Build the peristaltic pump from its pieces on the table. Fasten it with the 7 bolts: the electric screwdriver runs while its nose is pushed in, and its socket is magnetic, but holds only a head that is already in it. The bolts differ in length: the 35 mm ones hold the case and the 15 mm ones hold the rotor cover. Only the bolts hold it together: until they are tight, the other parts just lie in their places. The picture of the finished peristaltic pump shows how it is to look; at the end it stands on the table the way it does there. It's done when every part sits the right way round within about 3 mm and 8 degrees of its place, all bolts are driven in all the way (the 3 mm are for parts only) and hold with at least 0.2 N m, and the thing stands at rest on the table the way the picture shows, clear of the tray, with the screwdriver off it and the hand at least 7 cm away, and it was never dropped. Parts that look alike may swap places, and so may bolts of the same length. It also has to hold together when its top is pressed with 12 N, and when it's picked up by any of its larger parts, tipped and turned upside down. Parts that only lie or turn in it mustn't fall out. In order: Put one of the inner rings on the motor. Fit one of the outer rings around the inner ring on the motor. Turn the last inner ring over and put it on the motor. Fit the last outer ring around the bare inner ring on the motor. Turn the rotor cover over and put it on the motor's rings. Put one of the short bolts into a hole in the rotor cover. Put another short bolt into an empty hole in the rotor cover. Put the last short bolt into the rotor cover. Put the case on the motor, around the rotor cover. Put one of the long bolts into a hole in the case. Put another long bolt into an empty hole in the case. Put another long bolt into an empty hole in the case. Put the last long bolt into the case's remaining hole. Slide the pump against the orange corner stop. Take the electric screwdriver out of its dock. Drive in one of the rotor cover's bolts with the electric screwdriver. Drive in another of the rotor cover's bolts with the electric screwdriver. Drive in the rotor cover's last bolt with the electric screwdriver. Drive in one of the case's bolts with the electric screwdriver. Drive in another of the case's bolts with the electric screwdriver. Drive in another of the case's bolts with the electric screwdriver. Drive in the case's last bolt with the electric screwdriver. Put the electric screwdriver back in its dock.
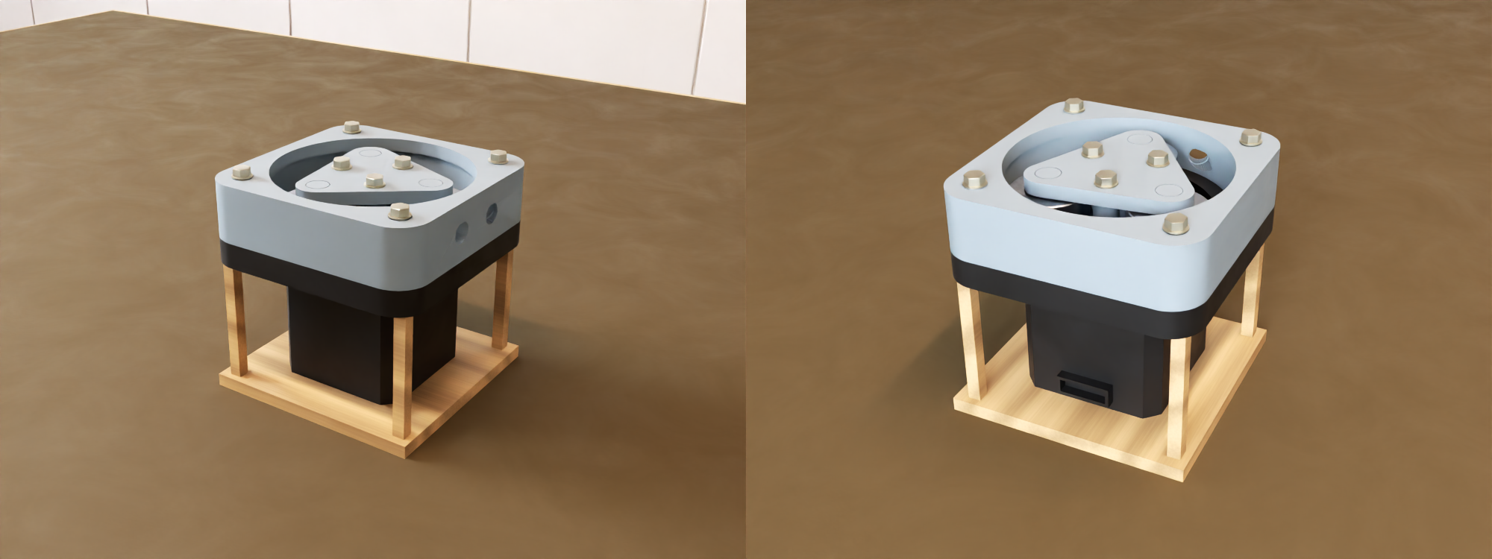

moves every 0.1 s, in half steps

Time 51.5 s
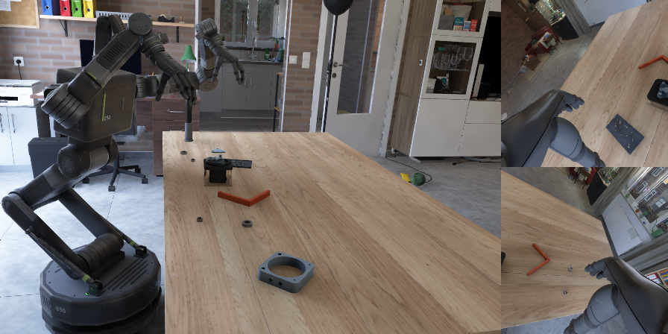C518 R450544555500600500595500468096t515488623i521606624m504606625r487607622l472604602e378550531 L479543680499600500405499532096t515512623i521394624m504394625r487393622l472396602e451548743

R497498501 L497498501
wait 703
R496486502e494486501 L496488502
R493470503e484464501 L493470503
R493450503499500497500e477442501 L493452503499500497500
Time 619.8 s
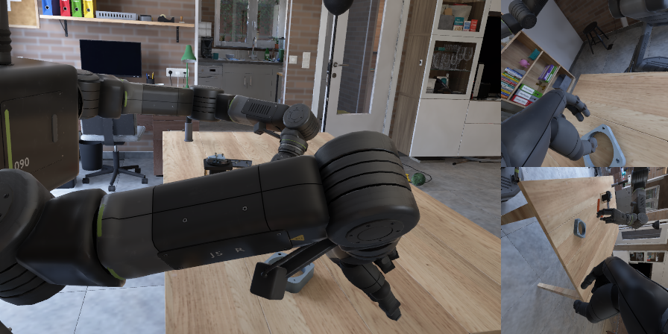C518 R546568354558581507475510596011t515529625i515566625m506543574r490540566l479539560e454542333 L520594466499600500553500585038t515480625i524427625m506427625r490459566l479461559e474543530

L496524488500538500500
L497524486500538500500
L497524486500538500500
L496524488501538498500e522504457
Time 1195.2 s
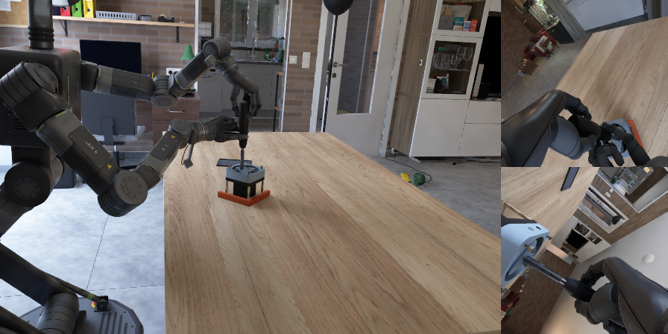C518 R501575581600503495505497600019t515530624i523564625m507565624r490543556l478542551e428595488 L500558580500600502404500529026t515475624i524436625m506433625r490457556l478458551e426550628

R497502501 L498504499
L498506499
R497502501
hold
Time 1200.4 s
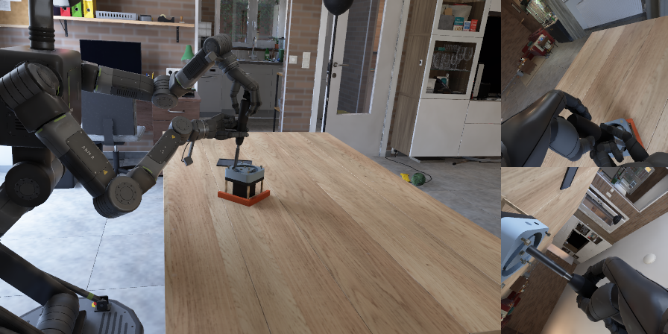C518 R501574581600503495505497600005t515538622i523559624m506559624r490543556l478542551e423599493 L500556581499600503404498529026t513476623i523437625m507433625r490457556l478458551e426550626

Ri498487496 Lt507468489
hold
hold
hold
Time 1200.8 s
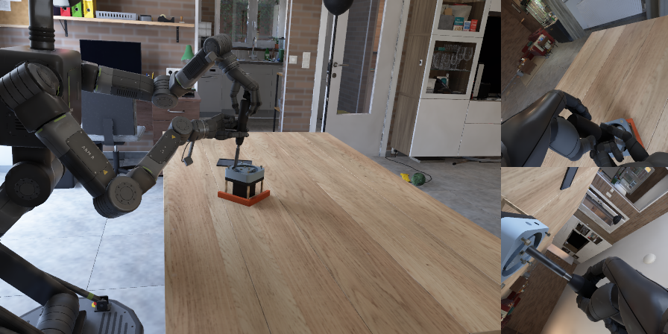C518 R501574581600503495505497600006t515538622i523559624m506558624r490543556l478542551e423599493 L500556581499600503404498529026t514476624i523436625m507433625r490457556l478458551e426550626

hold
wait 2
Rt502524489
hold
hold
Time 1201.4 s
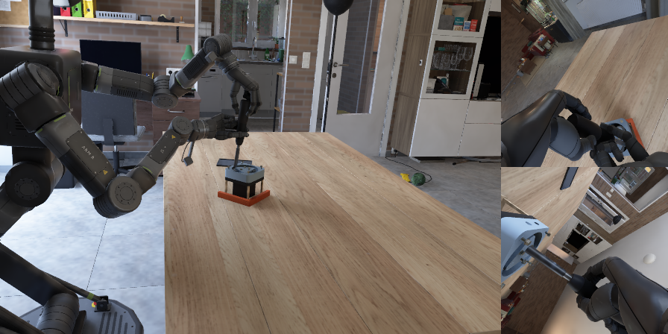C518 R501574580600503495505497600005t515538622i523558624m506558623r490543556l478542551e423599493 L500556581499600503404498529026t515475624i523436625m507433625r490457556l478458551e426550626

Lt506468489m498515493
hold
hold
Li498515495m500516493
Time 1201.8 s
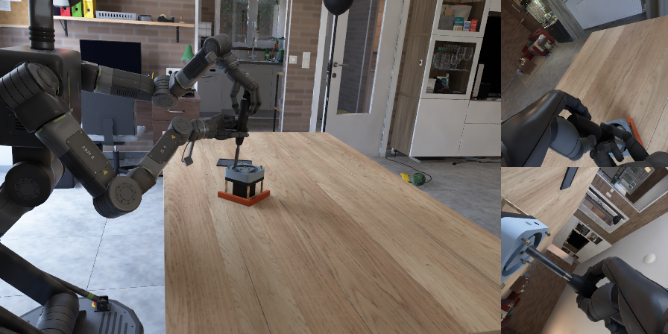C518 R501574581600503495505497600005t515538622i523558624m506558623r490543556l478542551e423599493 L500556581499600503404498529026t516475624i523436625m506433625r490457556l478458551e426550626

hold
hold
Lt504469489m499515493
hold
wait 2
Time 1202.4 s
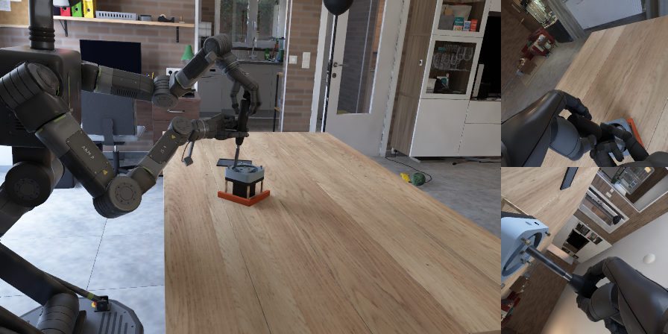C518 R501574580600503495505497600005t515538622i523558624m506558623r490543556l478542551e423599493 L500556581499600503404498529026t516475624i524436625m506433625r490457556l478458551e426550626

Lm500516493
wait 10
Rt501524489
hold
hold
hold
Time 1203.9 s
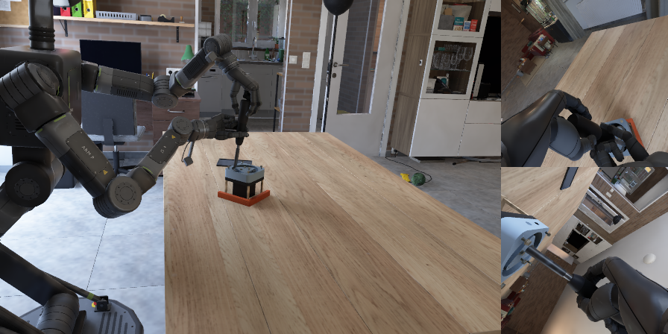C518 R501574580600503495505497600005t515538622i523558624m506558623r490543556l478542551e423599493 L500556581499600503404498529026t516475624i524436625m507433625r490457556l478458551e426550626

Lt505469489
hold
hold
Ri499489496 Lm499516492
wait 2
